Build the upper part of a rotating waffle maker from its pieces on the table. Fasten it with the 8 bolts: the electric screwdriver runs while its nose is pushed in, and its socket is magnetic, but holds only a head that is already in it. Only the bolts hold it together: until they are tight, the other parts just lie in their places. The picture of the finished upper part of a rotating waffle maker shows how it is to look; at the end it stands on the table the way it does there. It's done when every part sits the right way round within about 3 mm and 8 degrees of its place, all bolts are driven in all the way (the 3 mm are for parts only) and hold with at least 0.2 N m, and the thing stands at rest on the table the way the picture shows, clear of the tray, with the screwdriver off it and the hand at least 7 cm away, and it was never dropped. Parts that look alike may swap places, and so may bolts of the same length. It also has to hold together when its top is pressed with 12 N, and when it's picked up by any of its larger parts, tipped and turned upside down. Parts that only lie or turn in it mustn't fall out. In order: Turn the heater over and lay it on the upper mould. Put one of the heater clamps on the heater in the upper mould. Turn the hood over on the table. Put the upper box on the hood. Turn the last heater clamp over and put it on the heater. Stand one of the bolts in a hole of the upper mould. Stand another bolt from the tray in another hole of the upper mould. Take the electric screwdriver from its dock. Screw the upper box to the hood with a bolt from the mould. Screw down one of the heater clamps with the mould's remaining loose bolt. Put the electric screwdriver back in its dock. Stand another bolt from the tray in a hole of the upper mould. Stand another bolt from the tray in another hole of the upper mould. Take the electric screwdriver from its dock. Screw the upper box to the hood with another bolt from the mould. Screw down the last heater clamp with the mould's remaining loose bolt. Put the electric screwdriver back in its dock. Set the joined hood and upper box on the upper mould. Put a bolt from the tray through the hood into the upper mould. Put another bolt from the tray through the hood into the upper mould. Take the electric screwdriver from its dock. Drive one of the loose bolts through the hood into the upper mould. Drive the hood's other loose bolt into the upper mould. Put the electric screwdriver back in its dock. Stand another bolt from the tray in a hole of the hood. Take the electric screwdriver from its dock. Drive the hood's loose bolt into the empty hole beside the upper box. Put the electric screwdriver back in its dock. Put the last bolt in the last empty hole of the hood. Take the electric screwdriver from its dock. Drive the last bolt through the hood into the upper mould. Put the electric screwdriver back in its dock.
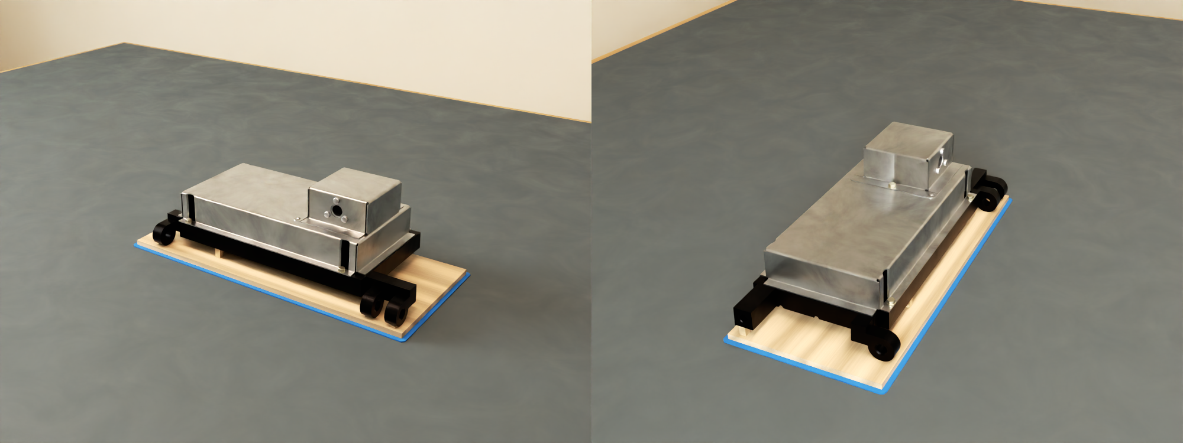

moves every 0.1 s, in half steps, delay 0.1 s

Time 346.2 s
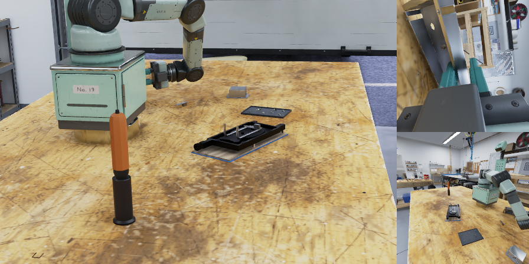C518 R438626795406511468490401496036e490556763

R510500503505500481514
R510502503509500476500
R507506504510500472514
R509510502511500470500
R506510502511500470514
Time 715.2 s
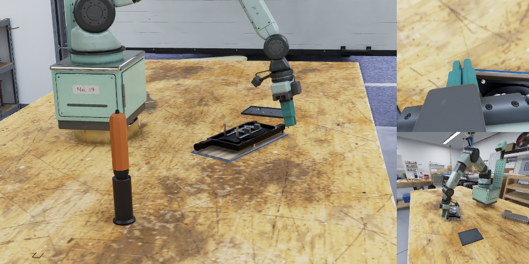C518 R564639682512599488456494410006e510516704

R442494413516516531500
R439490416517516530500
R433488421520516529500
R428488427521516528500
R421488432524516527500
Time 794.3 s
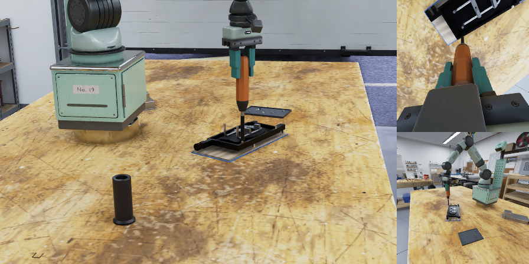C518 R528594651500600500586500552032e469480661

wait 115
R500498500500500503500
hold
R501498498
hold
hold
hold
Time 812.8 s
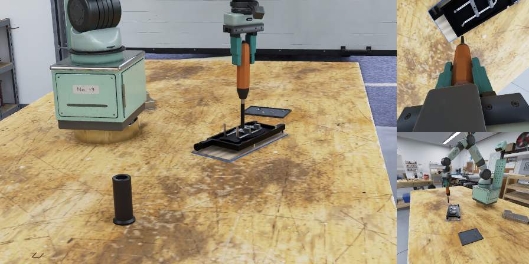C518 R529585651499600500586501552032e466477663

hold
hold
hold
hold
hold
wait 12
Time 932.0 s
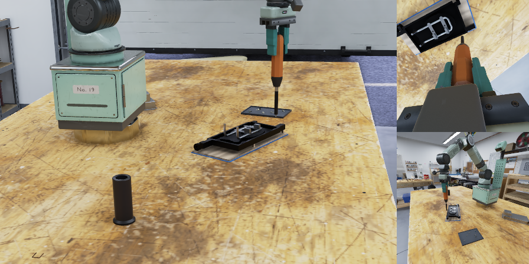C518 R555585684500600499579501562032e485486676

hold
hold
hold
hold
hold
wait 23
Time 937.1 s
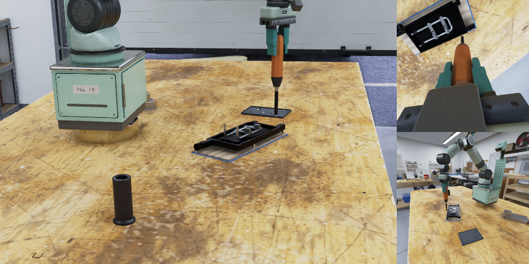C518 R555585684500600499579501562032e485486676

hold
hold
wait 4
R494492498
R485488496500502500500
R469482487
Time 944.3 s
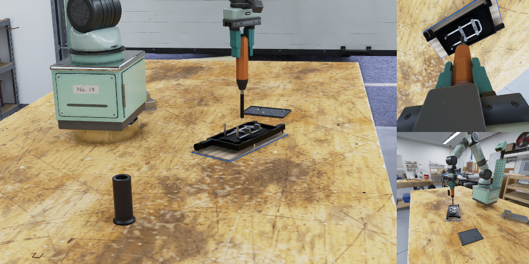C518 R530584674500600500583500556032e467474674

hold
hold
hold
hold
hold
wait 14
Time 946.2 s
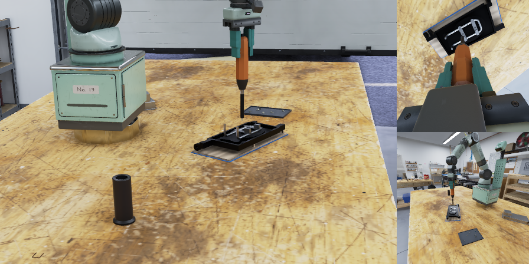C518 R530584674500600500583500556032e467474674

hold
hold
hold
hold
hold
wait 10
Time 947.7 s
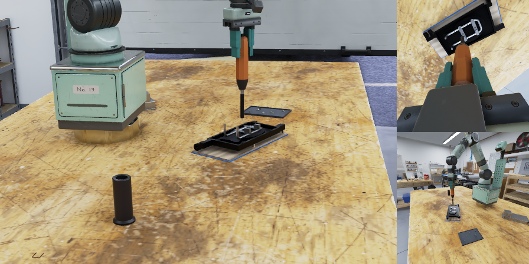C518 R530584674500600500583500556032e467474674

hold
hold
hold
hold
hold
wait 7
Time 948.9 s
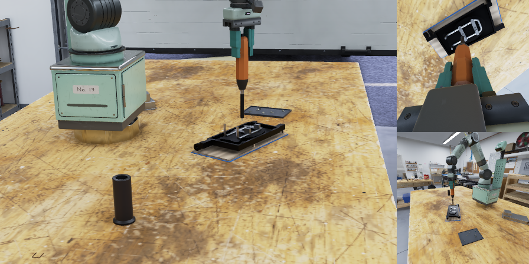C518 R530584674500600500583500556032e467474674

hold
hold
hold
hold
hold
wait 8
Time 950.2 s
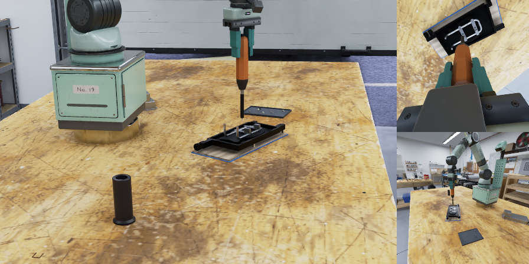C518 R530584674500600500583500556032e467474674

hold
hold
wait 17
R500500500
R502504501
R500514503
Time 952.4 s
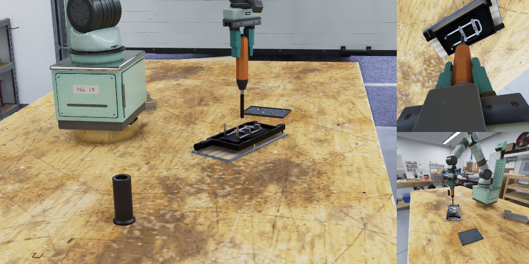C518 R530585674500600500583500556032e467474674

R500526503
R500530500
R498526499
R500516500
hold
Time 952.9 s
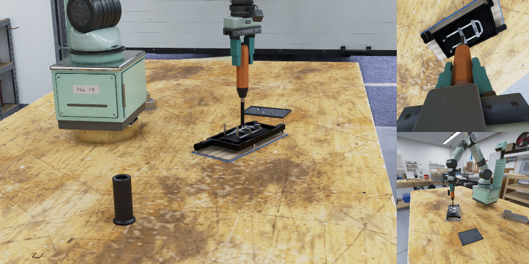C518 R530592674500600500583500556032e471476673

hold
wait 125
R501496498
hold
hold
hold
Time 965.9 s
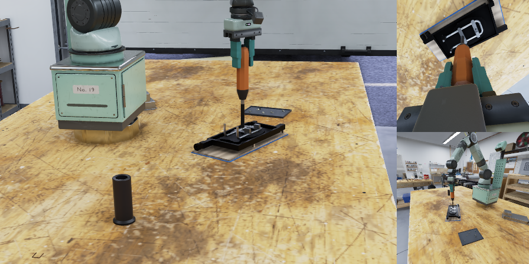C518 R530592674500600500583500556032e471477672

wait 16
R500500500
R500502500
R500504500
R500504500
R499504502
R499504502
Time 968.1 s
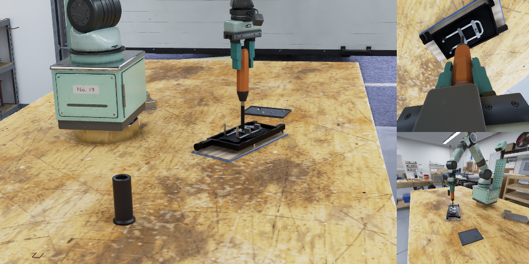C518 R530593674500600500583500556032e472477672

R500506500
R498506499
R500498500
hold
R500498500
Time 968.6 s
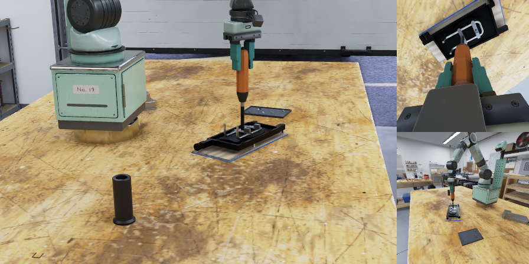C518 R530594674500600500583500556032e472477672

hold
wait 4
R500498497
R499500494
hold
hold
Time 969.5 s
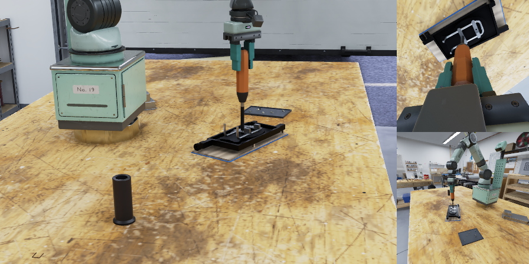C518 R530594673501600500583500556032e472477672

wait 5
R500502500
hold
R500506500
R500508500
R499510502
R499510502
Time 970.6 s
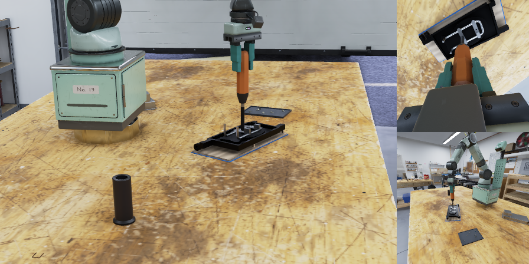C518 R530595673500600500583500556032e472478672

hold
R500508500
hold
hold
R500508500
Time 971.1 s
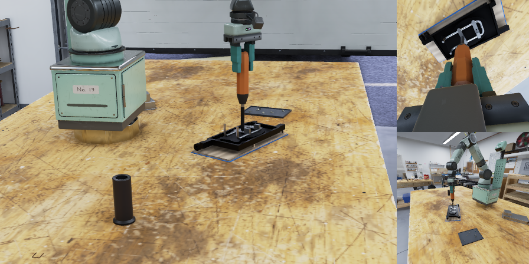C518 R530595673500600500583500556032e473478672

hold
hold
R500508500
hold
hold
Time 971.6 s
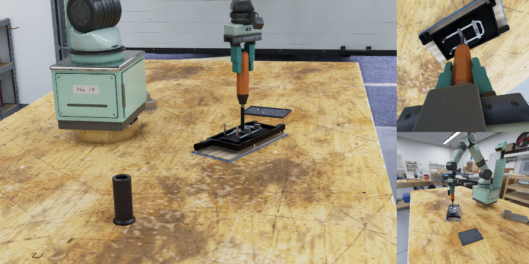C518 R530595673500600500583500556032e473478672

R500508500
hold
hold
hold
R500508500
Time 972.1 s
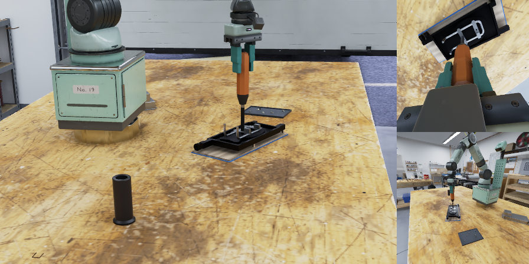C518 R530595673500600500583500556032e473478672

hold
hold
R500508500
hold
hold
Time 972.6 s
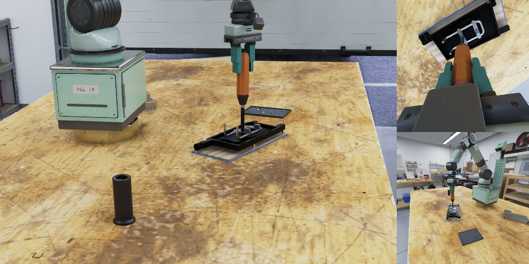C518 R530595673500600500583500556032e473478672

R498508499
hold
hold
hold
hold
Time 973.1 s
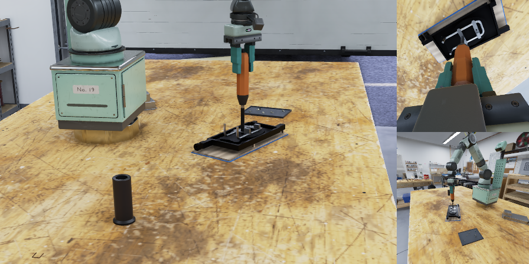C518 R530595673500600500583500556032e473478671

hold
hold
hold
hold
hold
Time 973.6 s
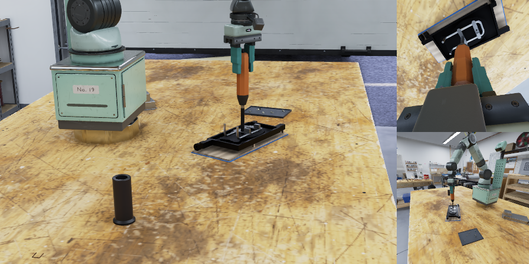C518 R530596673500600500583500556032e473478671

hold
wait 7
R500500500
R500494500
R500490500
R500484500
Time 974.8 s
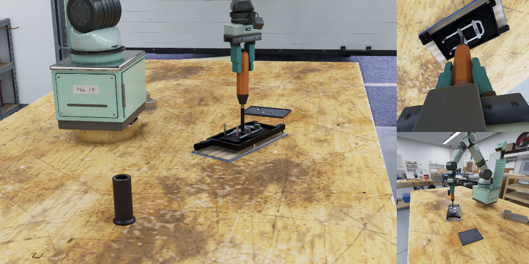C518 R530595673500600500583500556032e472478672

R500466500
R500454500
R500458500
R500466500
R501480498
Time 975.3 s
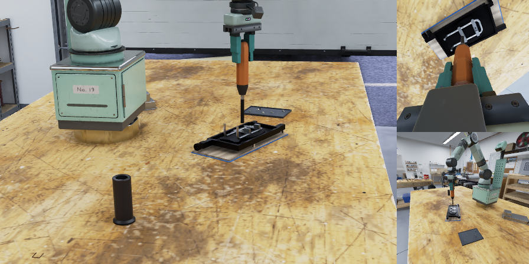C518 R530587673500600500583500556032e467474673

R501490498
hold
hold
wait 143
R497494497500502500500
R493486489500506500500
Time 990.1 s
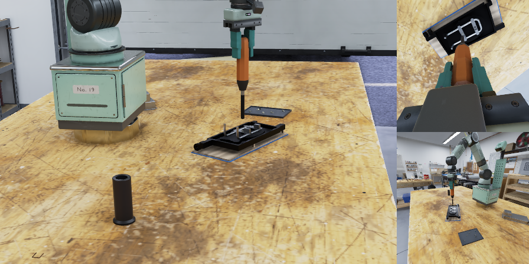C518 R530585673500600500583500556032e467474674

R485476474500510500500
R474464453500518500500
R467458434500526500500
R458460422500530500500
R454466418500532500500
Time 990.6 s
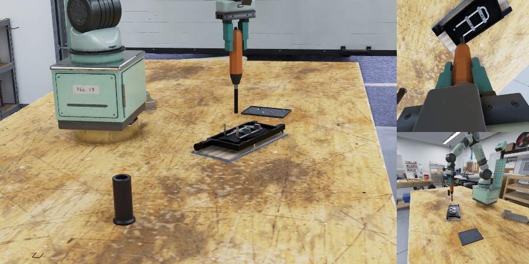C518 R523576660500600500592500540032e458470673

R452468414500532500500
R452472414499532502500
R450476412499534502500
R449480414500534500500
R447482413500532500500
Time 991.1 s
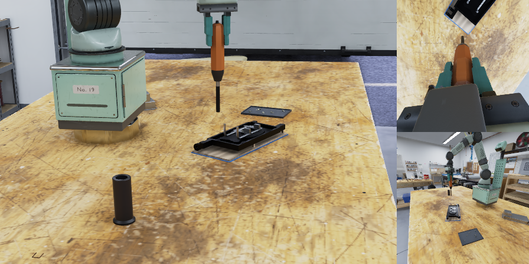C518 R509570637500600500599500510032e449468672

R446484411500532500500
R447486407500532500500
R450488407500532500500
R448490406499532502500
R447492407499532502500
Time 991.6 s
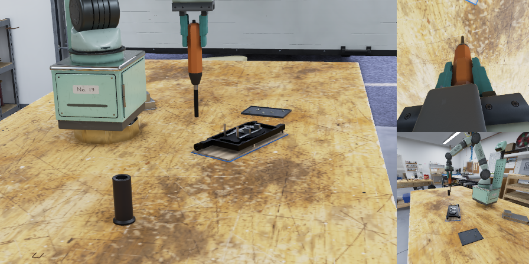C518 R494567611500600500598500478032e446469665

R448494406498532499500
R448494406498532499500
R448494408500532500500
R447496410500532500500
R446500409500534500500
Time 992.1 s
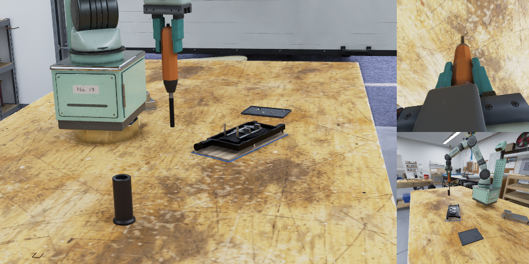C518 R479566587500600500587500451032e444474654

R444502410499534502500
R446504409499532502500
R450504407498532499500
R448508403500534500500
R453512409500530500500
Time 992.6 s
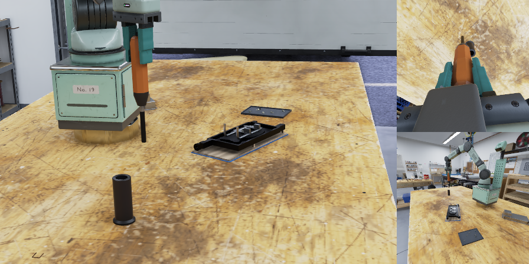C518 R467567565500600500570500429032e443484639

R455518416499530502500
R467518434498524499500
R477514455498516499500
R486508476
R496502492499502502500
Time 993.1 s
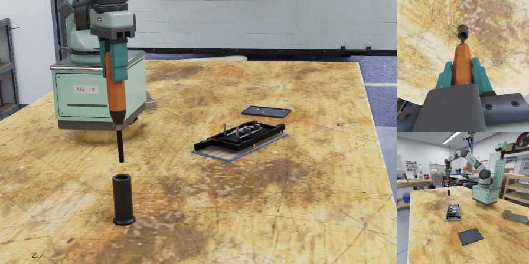C518 R458572550500600500556500417032e442494628

hold
hold
hold
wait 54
R502504501
R502512501
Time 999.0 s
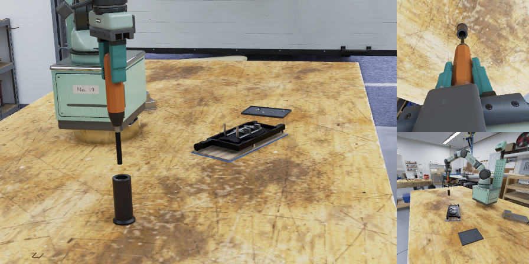C518 R458572550500600499556500417032e442494628

R500522503
R500532503
R500544503
R500550500
R500554500
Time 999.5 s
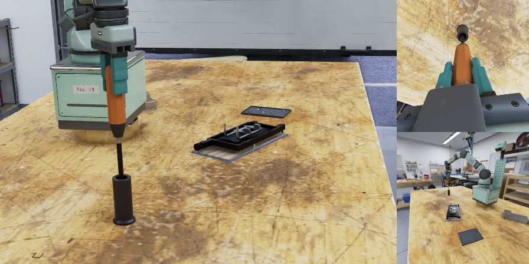C518 R458581550500600499556500417032e443497626

R500554500
R500552500
R500548500
R501534498
R502518501
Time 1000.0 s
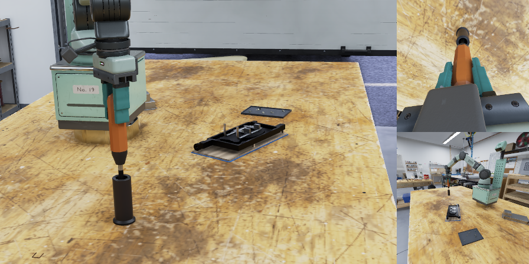C518 R458595550500600500556500417032e443502622

R500506500
R500500500
hold
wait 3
R500500500
R500502500
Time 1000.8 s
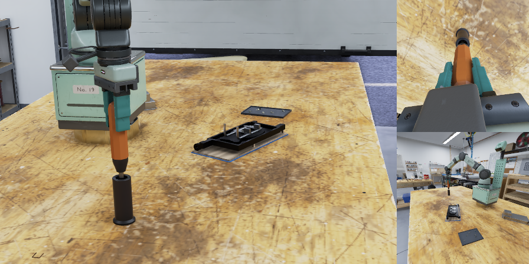C518 R459597550500600500556500417032e443502622

R500506500
R500508500
R499510502
R498508499
R498508499
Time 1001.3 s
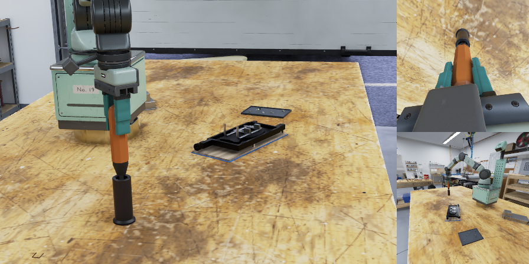C518 R458599550500600500556500417032e443503621

R500508500
R500508500
R500508500
R500508500
R500508500
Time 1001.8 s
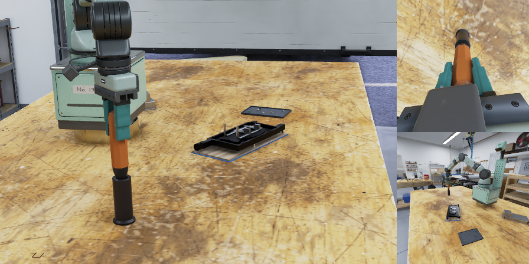C518 R458602550500600500556500417032e444505620

hold
R500498500
hold
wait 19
R497500500500500500524
hold
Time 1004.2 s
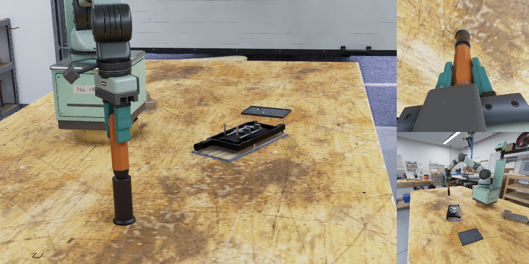C518 R459603550500600500556500417032e444505620

hold
hold
hold
hold
hold
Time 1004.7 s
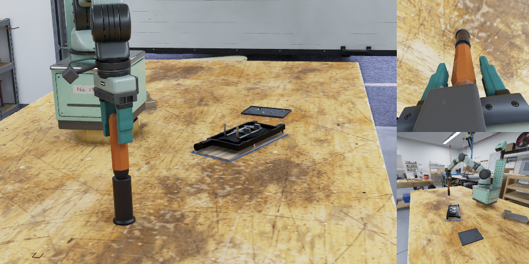C518 R458603550500600500556500417056e443505620

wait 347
R500496500
R500490500
R500478500
R500464500
R502454501
